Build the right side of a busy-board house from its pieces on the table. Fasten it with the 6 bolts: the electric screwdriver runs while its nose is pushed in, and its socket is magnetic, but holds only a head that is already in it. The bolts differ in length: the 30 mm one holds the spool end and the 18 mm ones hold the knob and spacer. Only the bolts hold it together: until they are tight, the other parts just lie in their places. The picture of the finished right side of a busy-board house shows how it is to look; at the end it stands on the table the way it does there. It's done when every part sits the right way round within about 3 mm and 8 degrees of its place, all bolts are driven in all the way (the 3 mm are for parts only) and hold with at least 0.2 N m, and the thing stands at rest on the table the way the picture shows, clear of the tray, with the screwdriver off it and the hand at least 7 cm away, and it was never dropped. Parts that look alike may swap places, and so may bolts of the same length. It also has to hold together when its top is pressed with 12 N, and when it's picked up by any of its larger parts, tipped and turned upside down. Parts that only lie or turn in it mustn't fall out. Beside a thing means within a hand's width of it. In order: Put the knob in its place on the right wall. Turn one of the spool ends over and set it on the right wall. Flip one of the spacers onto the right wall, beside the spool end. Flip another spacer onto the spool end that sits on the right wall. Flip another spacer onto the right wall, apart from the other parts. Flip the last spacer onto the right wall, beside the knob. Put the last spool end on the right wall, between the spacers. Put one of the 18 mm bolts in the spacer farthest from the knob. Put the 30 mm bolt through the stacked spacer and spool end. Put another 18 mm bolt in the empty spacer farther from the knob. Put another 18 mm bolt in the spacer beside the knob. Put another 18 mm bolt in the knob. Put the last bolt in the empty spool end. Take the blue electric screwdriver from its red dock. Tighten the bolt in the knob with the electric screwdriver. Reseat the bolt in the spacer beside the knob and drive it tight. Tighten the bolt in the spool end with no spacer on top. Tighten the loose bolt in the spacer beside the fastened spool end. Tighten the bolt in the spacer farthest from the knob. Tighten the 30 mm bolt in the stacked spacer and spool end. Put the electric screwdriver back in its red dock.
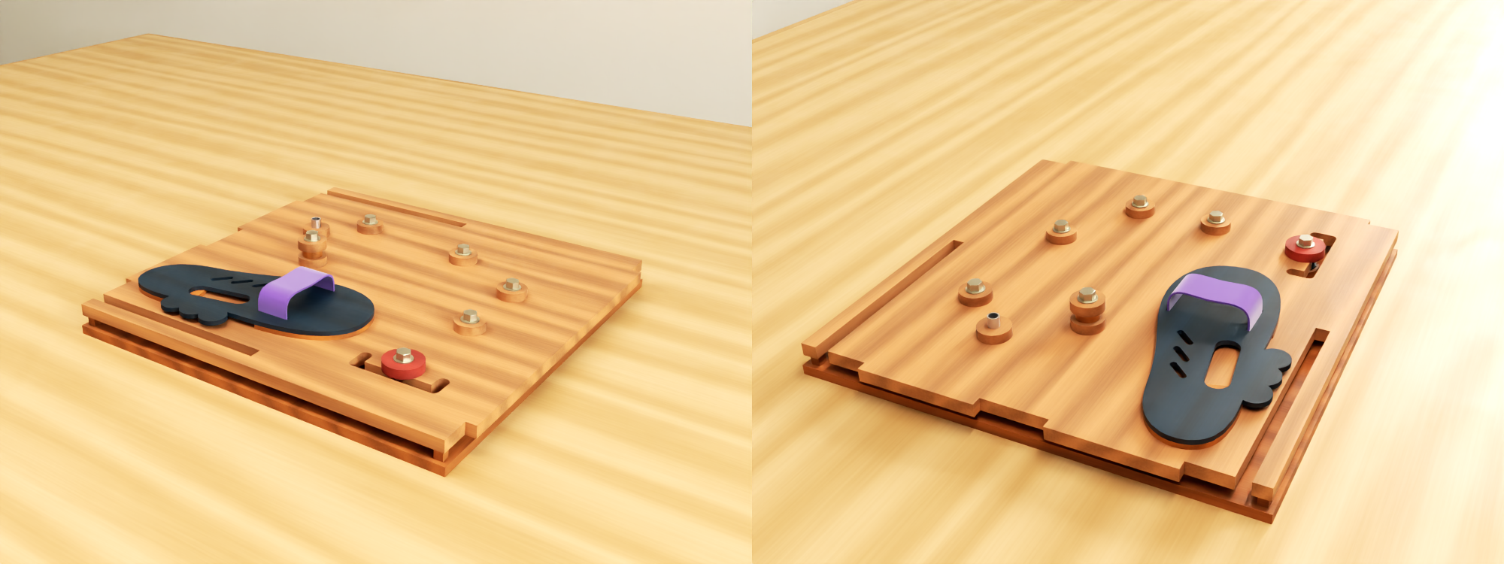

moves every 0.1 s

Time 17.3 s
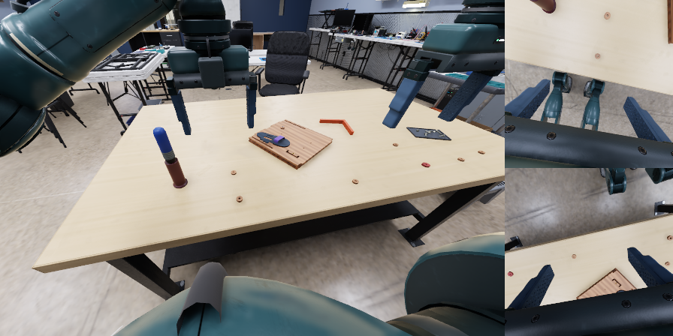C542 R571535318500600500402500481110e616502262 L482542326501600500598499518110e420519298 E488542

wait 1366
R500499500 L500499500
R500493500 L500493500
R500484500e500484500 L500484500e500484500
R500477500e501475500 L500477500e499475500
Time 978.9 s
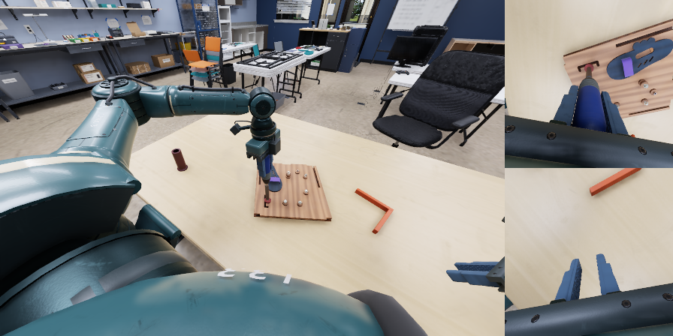C543 R607605277486594532591500541024e620544185 L509595348510599494560499580032e429537343 E535543

L502501499501500501500
L504501498502500503500
L505501497502500503500
L505501498502500503500
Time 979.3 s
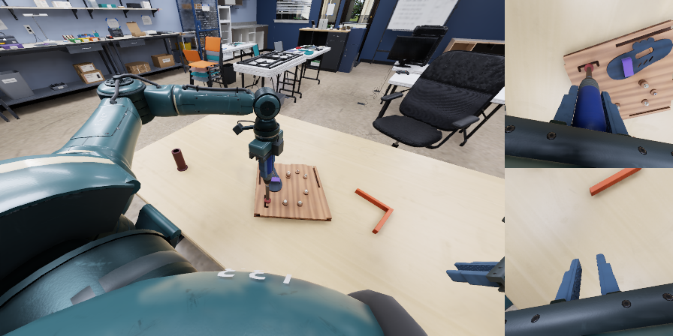C543 R607605277486594532591500540024e620544185 L510595347507600496560499580032e432537344 E535543

L505501498502500503500
L505501498502500503500
L505501498502500502500
L504502498502500502500
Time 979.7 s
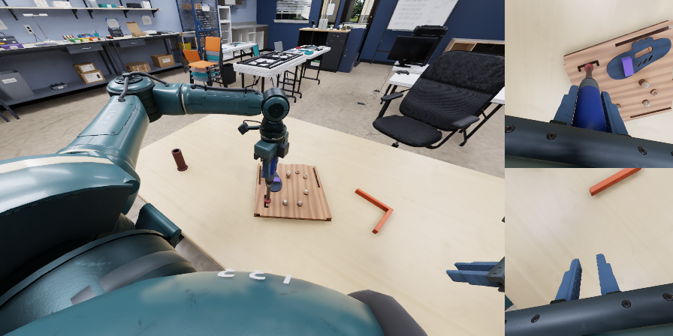C543 R607605277486594532591500541024e620544185 L512595346502600499560500580032e436536345 E535543

hold
L501503500
L500504500
L500504500
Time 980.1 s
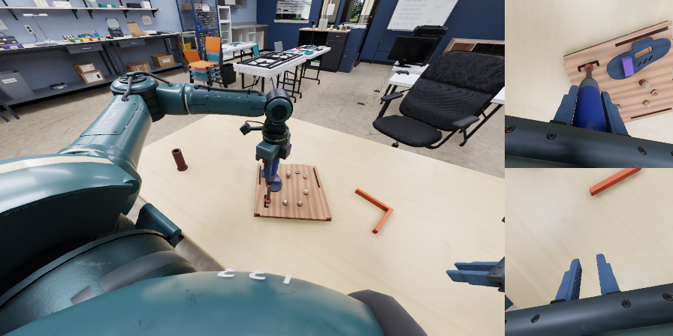C543 R607605277486594532591500541024e620544185 L513595346501600500560500580032e438536345 E535543

L500504500500500500500
L500505500
L500505500
L500505501
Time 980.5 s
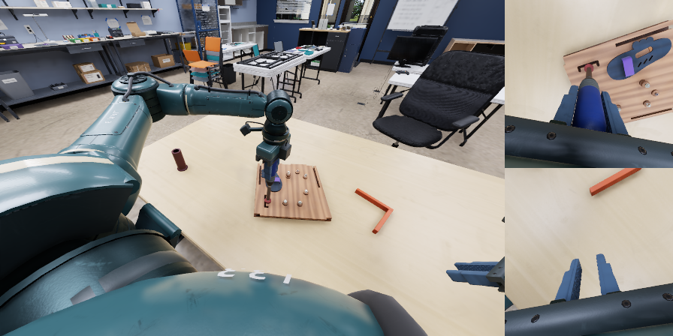C543 R607605277486594532591500541024e620544185 L513596346500600500560500580032e438536345 E535543

hold
L500505500
hold
hold
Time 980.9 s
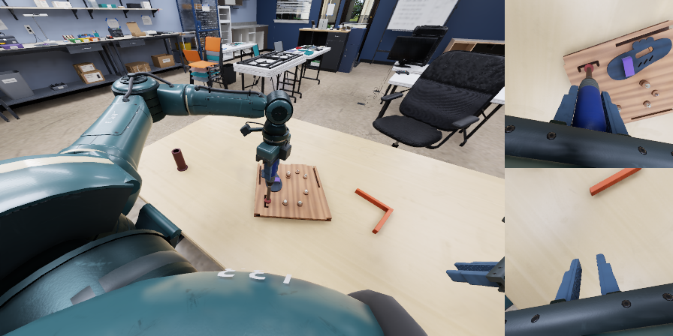C543 R607605277486594532591500541024e620544185 L513596346500600500560500580032e438536345 E535543

hold
L500505500
hold
L500505500
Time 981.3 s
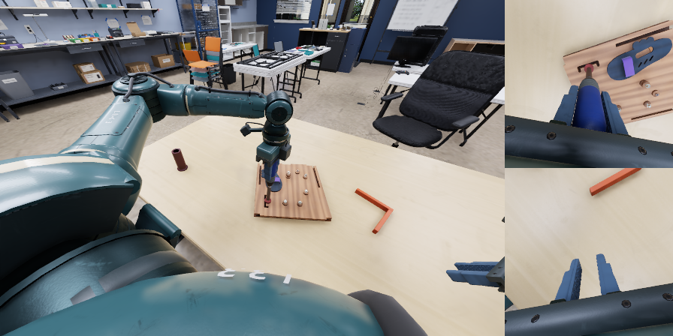C543 R607605277486594532591500541024e620544185 L513596346500600500560500580032e438536345 E535543

hold
hold
L500505500
hold
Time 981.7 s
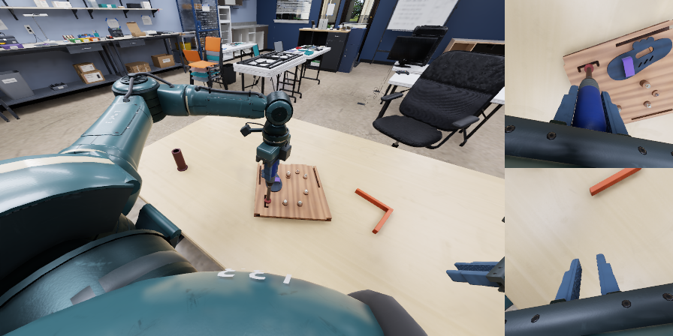C543 R607605277486594532591500541024e620544185 L513596346500600500560500580032e438536345 E535543

L500505501
hold
L500505500
L500506500
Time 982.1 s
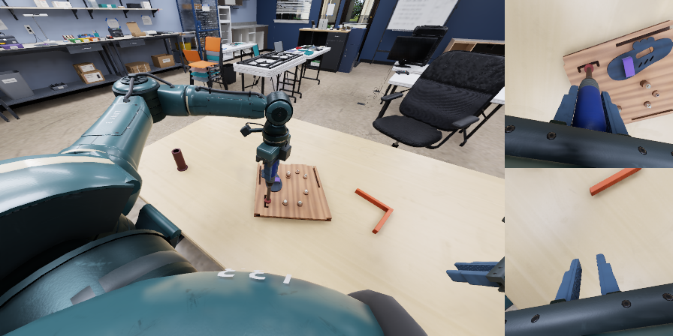C543 R607605277486594532591500541024e620544185 L513597346500600500560500580032e438536345 E535543

hold
hold
hold
hold
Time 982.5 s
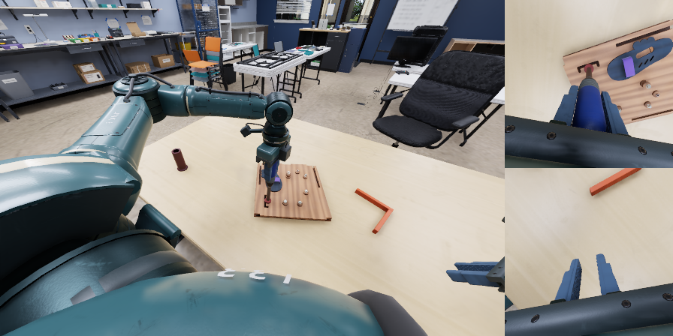C543 R607605277486594532591500541024e620544185 L513597346500600500560500580032e438536345 E535543

L499506501
hold
hold
L500506500
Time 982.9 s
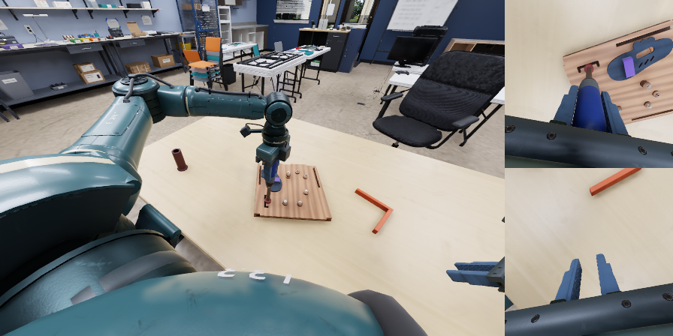C543 R607605277486594532591500541024e620544185 L513597346500600500560500580032e438536345 E535543

hold
L500507500
hold
L500507501
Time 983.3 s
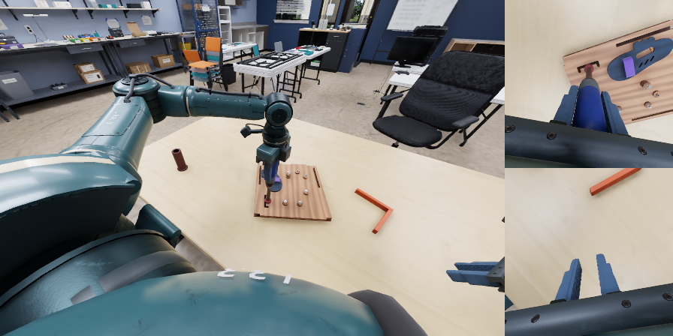C543 R607605277486594532591500541024e620544185 L513597346500600500560500580032e438537345 E535543

hold
hold
hold
hold
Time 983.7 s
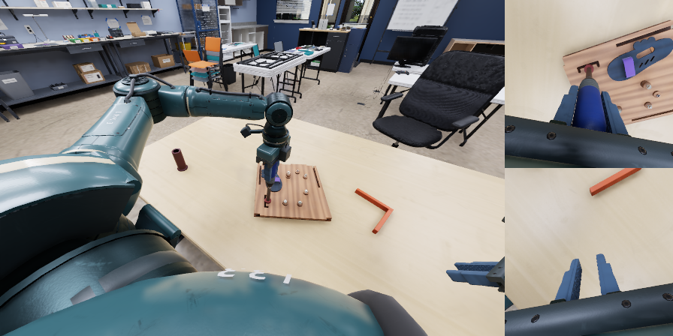C543 R607605277486594532591500541024e620544185 L513597346500600500560500580032e438537345 E535543

hold
L499506500
hold
L499506501
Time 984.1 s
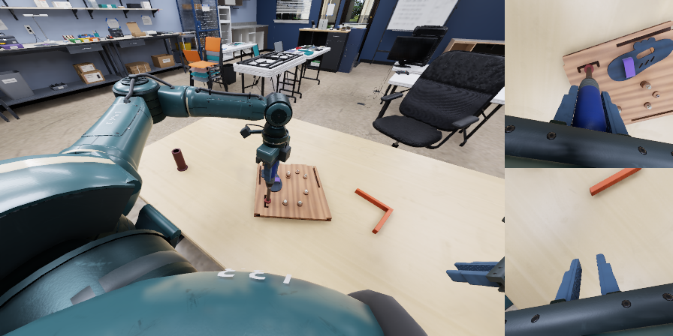C543 R607605277486594532591500541024e620544185 L513597346500600500559500580032e438537345 E535543

hold
hold
hold
hold
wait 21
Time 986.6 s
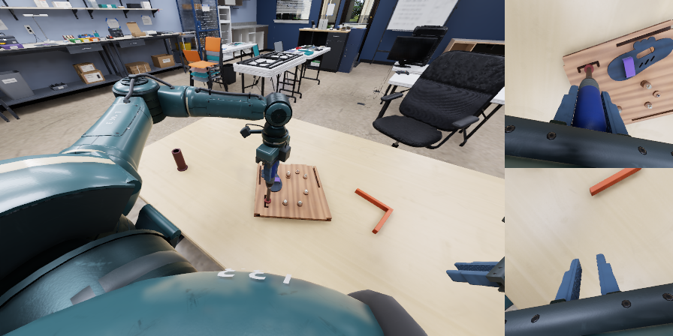C543 R607605277486594532591500541024e620544185 L513597346500600500560500580032e438537345 E535543

hold
hold
hold
hold
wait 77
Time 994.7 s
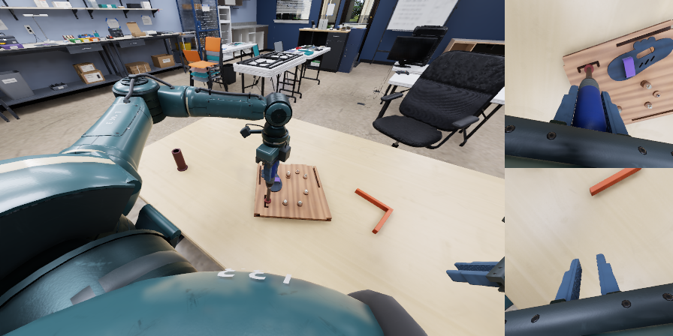C543 R607605277486594532591500541024e620544185 L513597346501600500560500580032e438537345 E535543

hold
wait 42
L500503501
L499496501
L502487500
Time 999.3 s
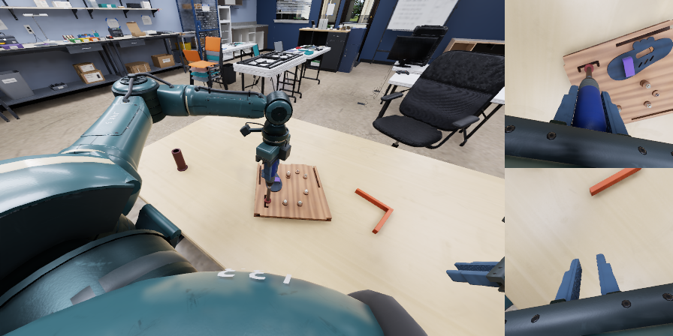C543 R607605277486594532591500541024e620544185 L513596346500600500560500580032e438536345 E535543

L509477499500500498500
L519472498500500497500e513487502
L526484497500500497500
L527497497
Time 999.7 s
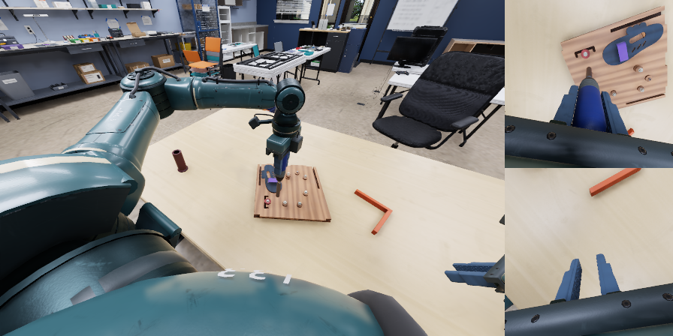C543 R607606277486594532591500540024e620544185 L522590344504600500560498580032e443534346 E535543

L519505498499500499500
L510505499
L503504500
L501502500
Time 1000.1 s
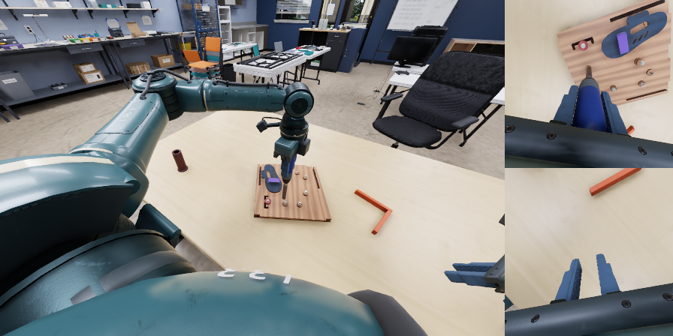C543 R607606277486594532591500541024e620544185 L525592344505600499560498580032e448535346 E535543

hold
hold
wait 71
L503503498
L505505496
